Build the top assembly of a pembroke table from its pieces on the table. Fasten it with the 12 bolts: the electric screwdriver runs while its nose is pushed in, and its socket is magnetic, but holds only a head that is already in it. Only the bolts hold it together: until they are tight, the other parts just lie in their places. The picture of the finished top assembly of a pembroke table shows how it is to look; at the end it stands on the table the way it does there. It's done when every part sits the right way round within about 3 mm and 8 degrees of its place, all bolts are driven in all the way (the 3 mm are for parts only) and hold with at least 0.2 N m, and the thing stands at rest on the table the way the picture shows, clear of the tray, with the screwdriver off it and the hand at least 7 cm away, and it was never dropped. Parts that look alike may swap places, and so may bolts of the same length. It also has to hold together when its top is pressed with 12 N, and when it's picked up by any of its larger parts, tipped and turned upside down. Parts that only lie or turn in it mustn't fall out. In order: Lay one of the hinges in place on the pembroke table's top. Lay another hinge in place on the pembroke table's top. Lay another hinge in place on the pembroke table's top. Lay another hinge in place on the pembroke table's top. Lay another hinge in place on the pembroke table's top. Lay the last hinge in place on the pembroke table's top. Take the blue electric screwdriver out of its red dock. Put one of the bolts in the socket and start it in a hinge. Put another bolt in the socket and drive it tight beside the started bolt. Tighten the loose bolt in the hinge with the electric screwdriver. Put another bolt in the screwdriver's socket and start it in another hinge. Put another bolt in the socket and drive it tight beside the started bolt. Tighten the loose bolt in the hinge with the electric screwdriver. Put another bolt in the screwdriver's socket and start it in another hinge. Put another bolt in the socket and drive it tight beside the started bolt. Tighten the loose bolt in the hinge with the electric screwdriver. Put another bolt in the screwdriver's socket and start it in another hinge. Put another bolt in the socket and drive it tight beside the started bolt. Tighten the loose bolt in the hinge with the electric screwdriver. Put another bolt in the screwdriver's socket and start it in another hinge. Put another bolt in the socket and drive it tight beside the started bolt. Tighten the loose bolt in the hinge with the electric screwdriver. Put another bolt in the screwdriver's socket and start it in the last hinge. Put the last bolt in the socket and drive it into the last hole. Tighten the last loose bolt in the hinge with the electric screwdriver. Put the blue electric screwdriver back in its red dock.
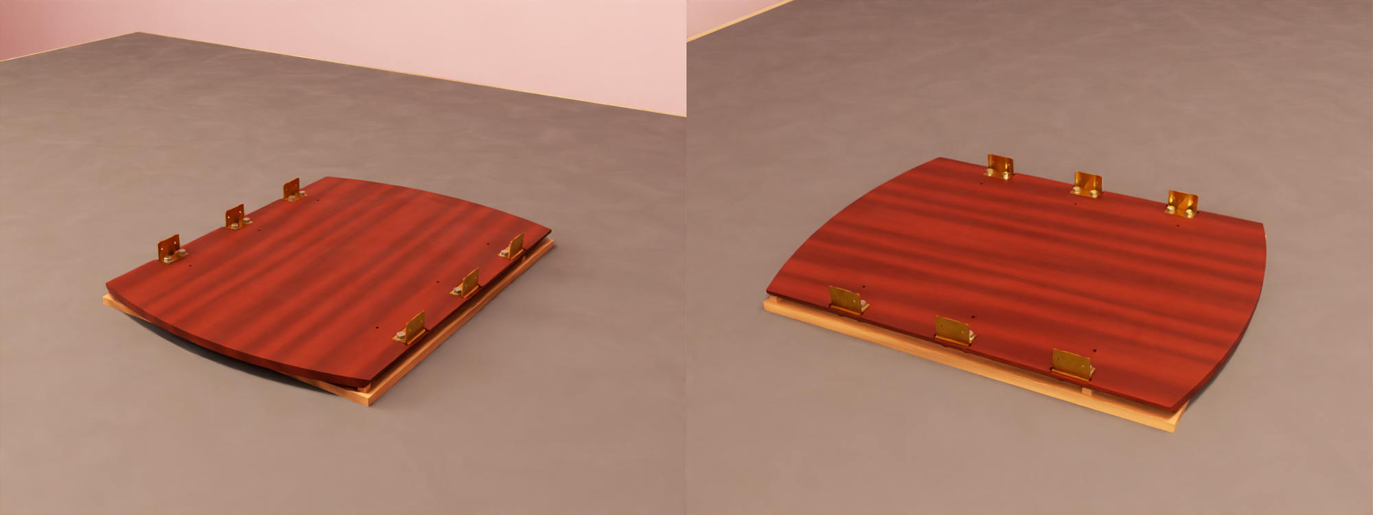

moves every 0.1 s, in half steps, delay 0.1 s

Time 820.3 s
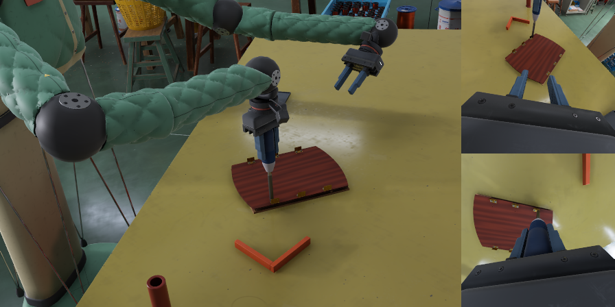C533 R509685531504600496424500434035e421604444 L567677599437554443433501574040e481637674

R498494499 L494494500
hold
hold
hold
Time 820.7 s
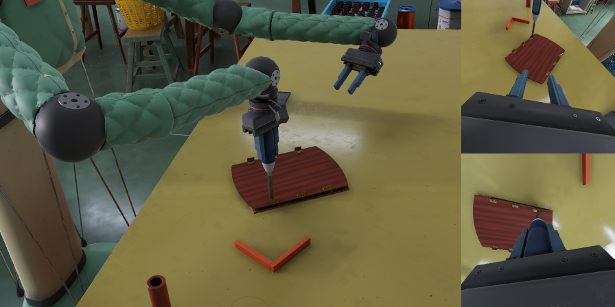C533 R509685530504600496424500434035e421604444 L566677599437554443433501574040e481637675

hold
hold
hold
hold
R498496501
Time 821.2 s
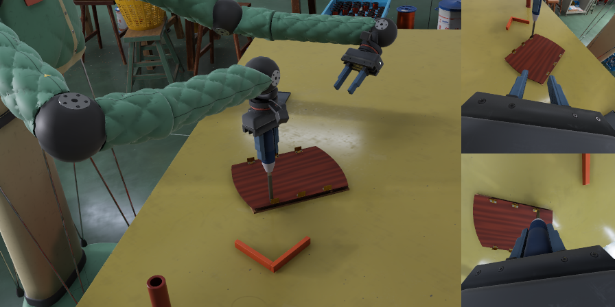C533 R509685530504600496424500434035e421604444 L566676599437554443433501574040e481637675

R498500501
R498502501
R498504501
R498506499
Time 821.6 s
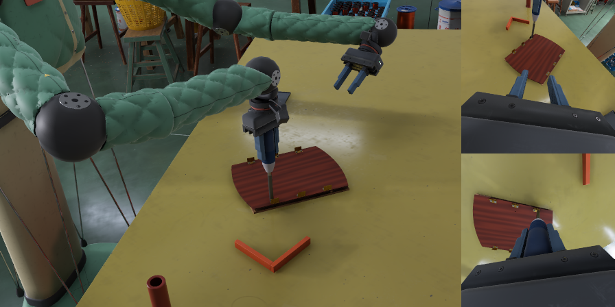C533 R509685531504600495424500434035e421604444 L566676599437554443433501574040e481637675

R498508499
hold
R496506499
R496508499
